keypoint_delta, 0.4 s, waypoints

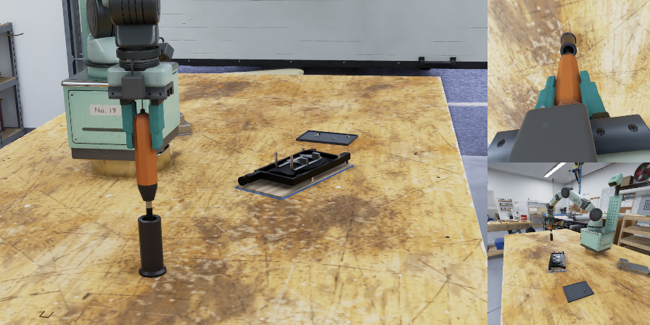R -170 334 1204, 1 100 0, -98 1 19, 32. Camera 570, -1 30 95, 100 2 0

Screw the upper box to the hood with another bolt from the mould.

R506437501468500507531499494
